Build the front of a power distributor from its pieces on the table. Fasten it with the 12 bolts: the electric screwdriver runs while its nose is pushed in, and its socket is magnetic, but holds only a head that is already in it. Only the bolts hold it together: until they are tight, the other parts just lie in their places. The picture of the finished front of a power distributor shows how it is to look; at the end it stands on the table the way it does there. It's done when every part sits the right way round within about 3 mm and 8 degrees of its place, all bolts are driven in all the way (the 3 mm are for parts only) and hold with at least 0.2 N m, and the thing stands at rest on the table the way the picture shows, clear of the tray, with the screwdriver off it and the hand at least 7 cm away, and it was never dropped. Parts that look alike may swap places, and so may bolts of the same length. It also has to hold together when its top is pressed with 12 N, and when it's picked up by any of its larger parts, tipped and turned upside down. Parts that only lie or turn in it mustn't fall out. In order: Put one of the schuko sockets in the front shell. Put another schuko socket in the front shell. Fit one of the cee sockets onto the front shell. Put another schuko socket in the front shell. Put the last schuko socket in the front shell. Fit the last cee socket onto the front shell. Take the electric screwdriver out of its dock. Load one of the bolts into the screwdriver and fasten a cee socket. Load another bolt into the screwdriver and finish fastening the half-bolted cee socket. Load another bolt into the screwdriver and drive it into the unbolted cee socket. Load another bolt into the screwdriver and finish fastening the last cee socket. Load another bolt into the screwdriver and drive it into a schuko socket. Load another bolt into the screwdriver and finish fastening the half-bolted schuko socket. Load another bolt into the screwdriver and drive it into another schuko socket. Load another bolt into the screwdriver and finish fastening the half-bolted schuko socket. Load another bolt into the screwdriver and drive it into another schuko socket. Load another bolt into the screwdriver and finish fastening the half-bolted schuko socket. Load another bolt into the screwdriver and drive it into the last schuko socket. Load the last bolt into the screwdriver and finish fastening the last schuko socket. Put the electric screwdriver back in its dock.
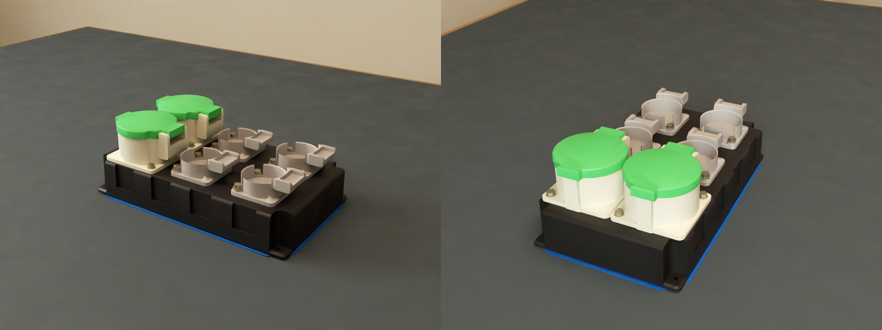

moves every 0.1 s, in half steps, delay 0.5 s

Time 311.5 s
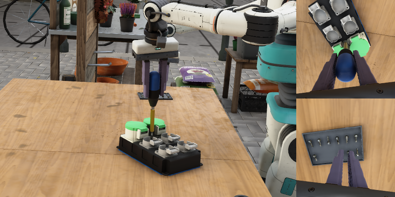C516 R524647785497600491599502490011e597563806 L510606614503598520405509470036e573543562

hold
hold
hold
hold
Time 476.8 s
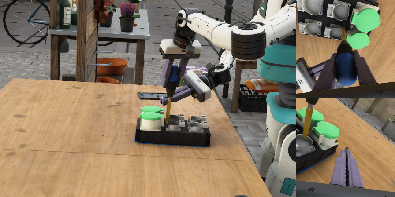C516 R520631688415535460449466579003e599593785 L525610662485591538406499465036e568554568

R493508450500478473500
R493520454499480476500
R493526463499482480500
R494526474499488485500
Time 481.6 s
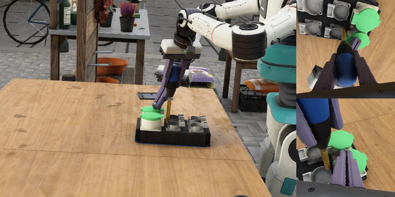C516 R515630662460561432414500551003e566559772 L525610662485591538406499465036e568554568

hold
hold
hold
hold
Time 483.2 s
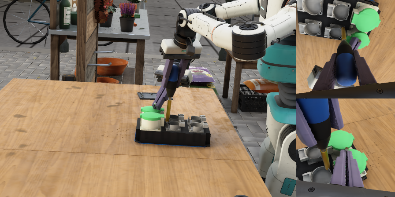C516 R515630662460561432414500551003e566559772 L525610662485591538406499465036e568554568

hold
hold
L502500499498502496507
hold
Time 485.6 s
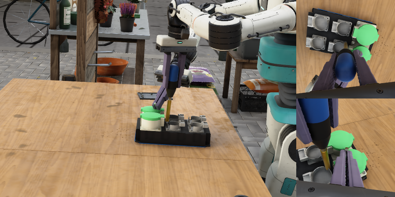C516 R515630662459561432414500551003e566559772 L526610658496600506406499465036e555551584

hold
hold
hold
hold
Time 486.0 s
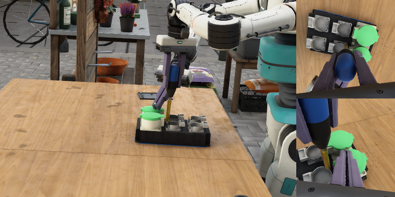C516 R515630662459561432414500551003e566559772 L526610658497600504406499465036e554551585

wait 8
L502502499
hold
hold
hold
hold
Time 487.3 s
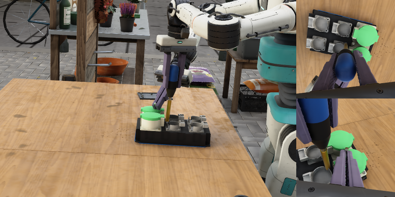C516 R515630662459561432414500551003e566559772 L526610658497600504406499465036e554551585

hold
hold
hold
hold
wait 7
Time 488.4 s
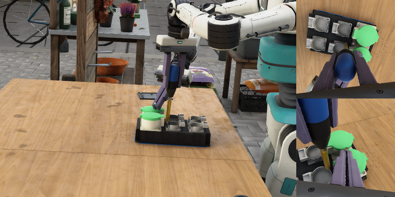C516 R515630662459561432414500551003e566559772 L526610658497600504406499465036e554551585

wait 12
L502502499500500496490
hold
hold
hold
hold
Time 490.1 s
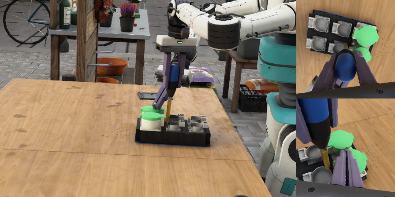C516 R515630662459561432414500551003e566559772 L526610658497600504406499465036e554551585

L500502500
L499502503497502495500
L498500505494500492500e486492521
L497500508494500492500
L497500508493500490500
L498500505491500491500
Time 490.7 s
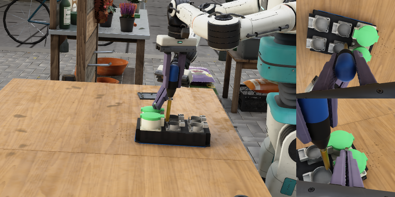C516 R515630662459561432414500551003e566559772 L526610658497600504407499465036e554551585

L498500505
L497500504494500492500
hold
hold
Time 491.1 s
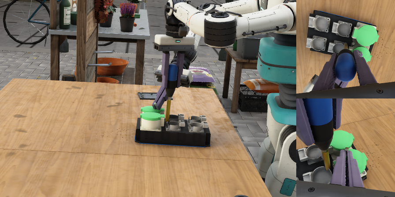C516 R515630662459561432414500551003e566559772 L525610659499600500406499465036e552550588

hold
hold
hold
hold
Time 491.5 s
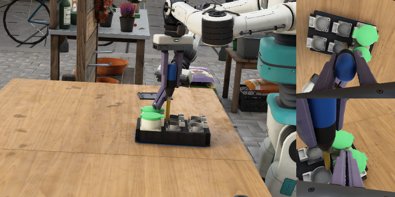C516 R515630662459561432414500551003e566559772 L525610660501600498407500464036e551550591

hold
hold
hold
L500498500
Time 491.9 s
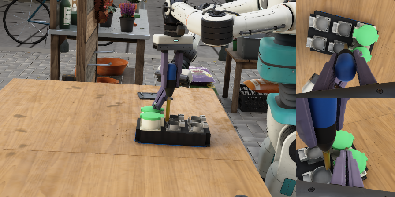C516 R515630662459561432414500551003e566559772 L525610660501600498407500464036e550550591

L500496500
hold
L499494503
L499492503
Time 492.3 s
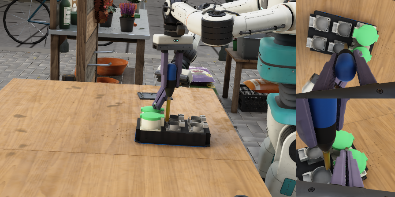C516 R515630662459561432414500551003e566559772 L525610660501600498407500464036e550550591

L499490503
L500488500
hold
L500486500
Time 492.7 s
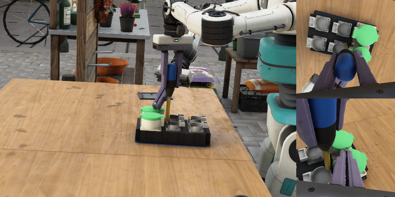C516 R515630662459561432414500551003e566559772 L525610660501600498407500464036e551550591

L501484502
R504532507 L500498500500500500500
R503530505
hold
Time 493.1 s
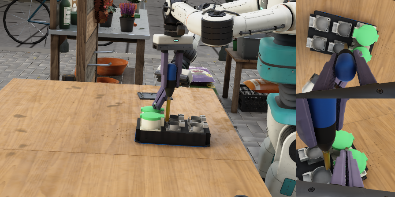C516 R515630662460561432414500551003e566559772 L525610660501600498407500464036e551550591

hold
hold
hold
hold
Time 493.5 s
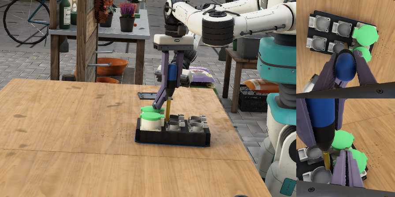C516 R515630662459560431414500551003e566559772 L525610660499600499407499464036e551550590

R503528505
hold
hold
hold
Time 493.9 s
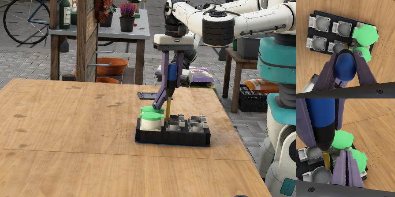C516 R515630662459560432414500551003e566559772 L525610660500600499407499464036e551550590

hold
hold
hold
hold
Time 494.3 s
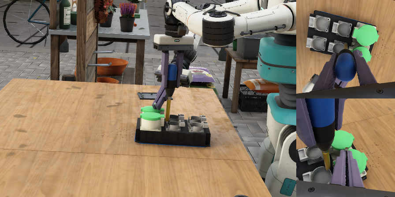C516 R515630662459561432414500551003e566559772 L525610660500600499407499464036e551550590

hold
hold
hold
hold
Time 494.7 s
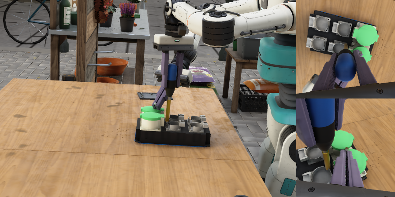C516 R515630662459561432414500551003e566559772 L525610660500600499407499464036e551550590

hold
hold
hold
hold
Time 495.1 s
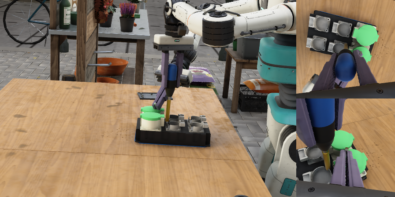C516 R515630662459561432414500551003e566559772 L525610660500600499407499464036e551550590

hold
hold
hold
hold
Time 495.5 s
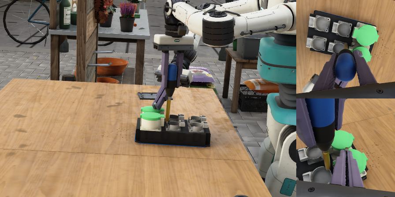C516 R515630662459561432414500551003e566559772 L525610660500600499407499464036e551550590

hold
hold
hold
hold
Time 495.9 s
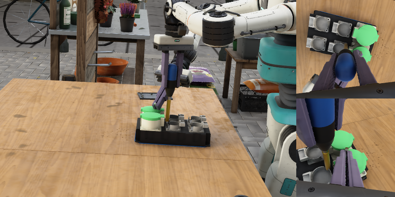C516 R515630662459561432414500551003e566559772 L525610660500600499407499464036e551550590

hold
hold
hold
hold
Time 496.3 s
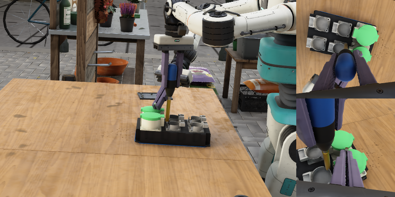C516 R515630662459561432414500551003e566559772 L525610660500600499407499464036e551550590

hold
hold
hold
hold
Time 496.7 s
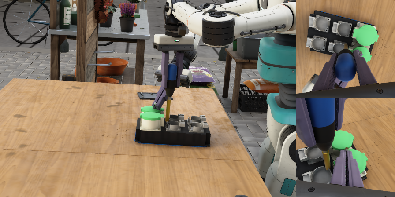C516 R515630662459561432414500551003e566559772 L525610660500600499407499464036e551550590

hold
hold
hold
hold
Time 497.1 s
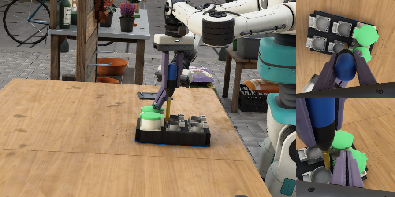C516 R515630662459561432414500551003e566559772 L525610660500600499407499464036e551550590

hold
hold
hold
hold
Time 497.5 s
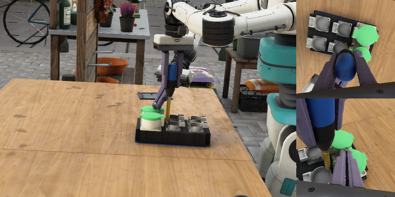C516 R515630662459561432414500551003e566559772 L525610660500600499407499464036e551550590

hold
hold
hold
hold
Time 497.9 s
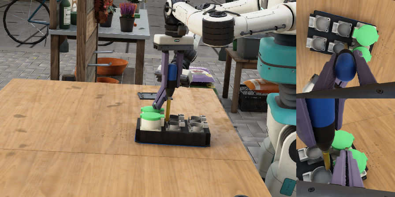C516 R515630662459561432414500551003e566559772 L525610660500600499407499464036e551550590

hold
hold
hold
hold
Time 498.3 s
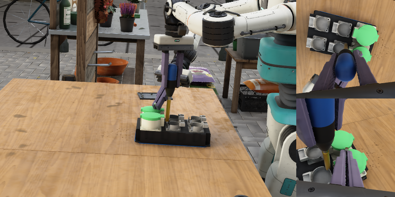C516 R515630662459561432414500551003e566559772 L525610660500600499407499464036e551550590

hold
hold
hold
hold
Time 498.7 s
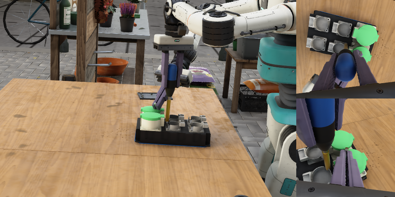C516 R515630662459561432414500551003e566559772 L525610660500600499407499464036e551550590

hold
hold
hold
hold
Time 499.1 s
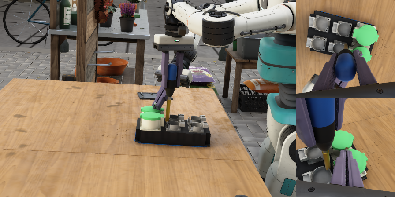C516 R515630662459561432414500551003e566559772 L525610660500600499407499464036e551550590

hold
hold
hold
hold
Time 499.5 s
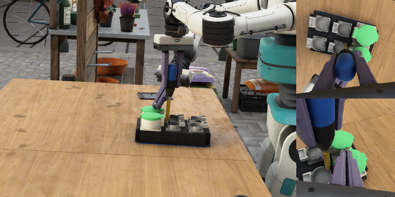C516 R515630662459561432414500551003e566559772 L525610660500600499407499464036e551550590

hold
hold
hold
hold
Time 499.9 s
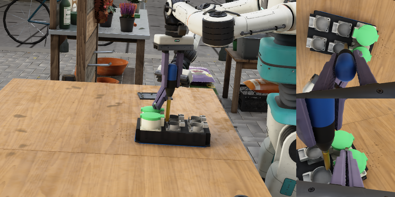C516 R515630662459561432414500551003e566559772 L525610660500600499407499464036e551550590

hold
hold
hold
hold
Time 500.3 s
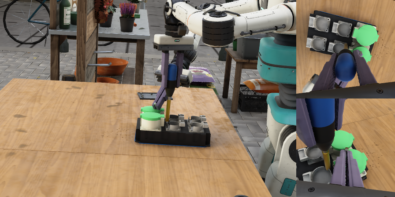C516 R515630662459561432414500551003e566559772 L525610660500600499407499464036e551550590

hold
hold
hold
R503530505
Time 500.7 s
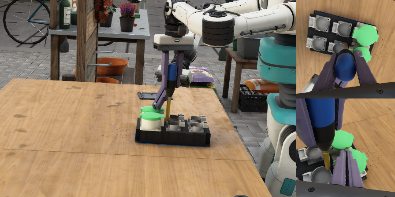C516 R515630662459561432414500551003e566559772 L525610660500600499407499464036e551550590

R504534507
R504536507
R504540507
hold
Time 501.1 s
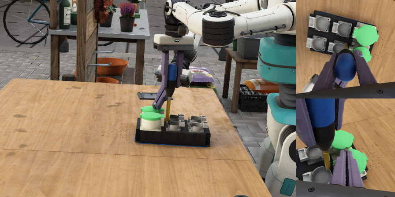C516 R515630662459561432414500551003e566559772 L525610660500600499407499464036e551550590

R504542509 L496498502
R504544509
hold
hold
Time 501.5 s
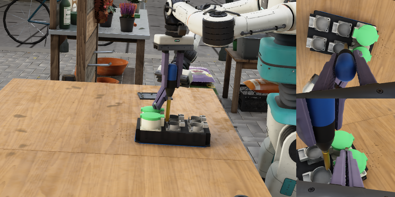C516 R515630662459560431414500551003e566560772 L525610660500600499407499464036e551550590

hold
hold
hold
hold
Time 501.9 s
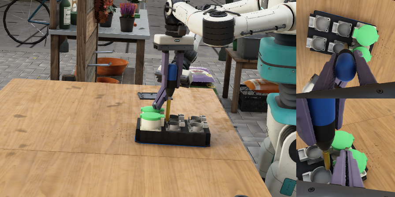C516 R515630662459559431414500551003e567560773 L525610660500600499407499464036e551550590

Re485478478
hold
hold
hold
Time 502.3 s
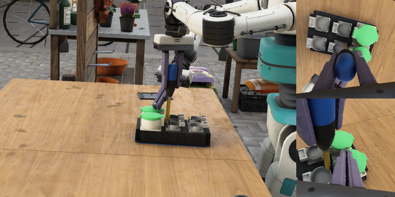C516 R515630662459559431414500551003e567560773 L525610660500600499407499464036e551550590

hold
L495494503497500495500
L492492506495500494500
L494488505
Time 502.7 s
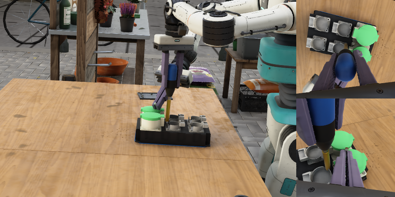C516 R515630662459559431414500551003e565557772 L525610660500600499407499464036e551550590

L493486504496500493500
L487486500498500487500
L482484500501500484500
L481484498501500484500
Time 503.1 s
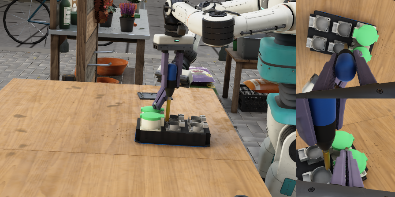C516 R515630662459559431414500551003e565557772 L525610660500600498407500464036e551550591

L486484498502500486500
L492486497503500492500
L499486498501500497500
L506490499499500503500
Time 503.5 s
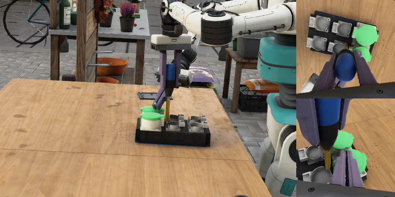C516 R515630662459559431414500551003e565557772 L524610660504600498407503465036e550550592

L510488502497500508500
L512486505495500509500
L509484509493500508500
L507484510492500506500
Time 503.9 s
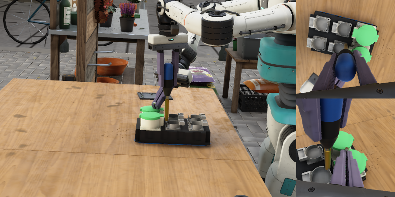C516 R514630662459559431414500551003e565557772 L523610659506600500406505465036e550550592

L505484511491500504500
L499484512488500499500
L492484511490500494500
L487484509495500489500
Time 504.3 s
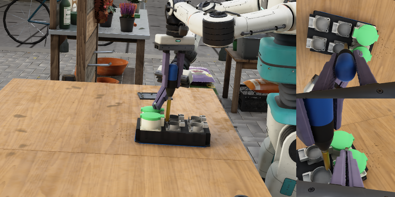C516 R515630662459559431414500551003e565557772 L526610660498600498406497465036e551550590

L483484506496500487500
L481484503498500483500
L480484501503500483500
L483484497506500486500
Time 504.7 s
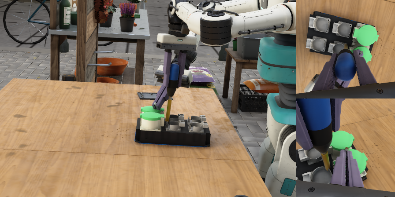C516 R515630662459559431414500551003e565557772 L526610661497600494407495465036e550550592

L487484495508500489500
L494484496508498494500
L499486498506498499500
L507490501504500504500
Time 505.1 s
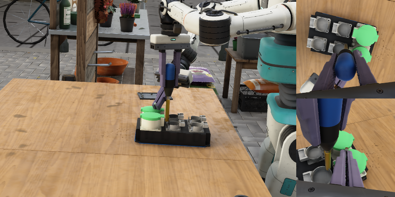C516 R515630662459559431414500551003e565557772 L524610660505600495407503465036e549550594

L510488502503500510500
L512486507498500510500
L510482511494500510500
L506482513493500508500
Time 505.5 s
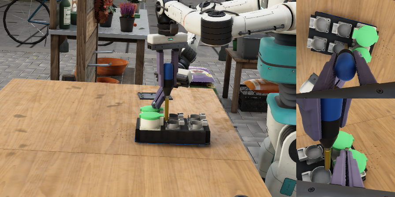C516 R514630662459559431414500551003e565557772 L523609659506600499407506464036e550550592

L502482513491500504500
L498482514491500500500
L493482512493500495500
L487482509495502489500
